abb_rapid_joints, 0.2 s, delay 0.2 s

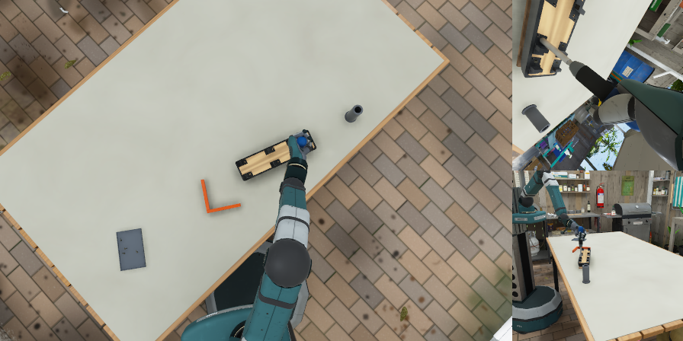R joints 27 49 107 -43 -92, 635 -338 211, 38 -88 -29, 85 46 -26, 0, tips 36 63 103, 20 35 71, 6 36 69. Torso joints 710. Base. Camera 432 -86 1386, 11 -3 -99, -22 -98 1
MoveAbsJ [27.5,49.2,107.2,-43.4,-92.2], vmax, fine, tool0;
g_MoveTo 0.0;
Set_thumb [35.7,62.5,102.6];
Set_index [19.6,35.0,71.0];
Set_middle [5.6,35.8,69.4];
Set_torso [710.4];
Set_base [0.0,0.0,0.0];

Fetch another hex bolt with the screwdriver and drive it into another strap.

MoveAbsJ [27.5,50.4,106.8,-44.4,-92.4], vmax, fine, tool0;
Set_thumb [34.2,65.0,101.3];
Set_index [20.7,45.1,58.1];
Set_middle [5.6,44.8,54.4];
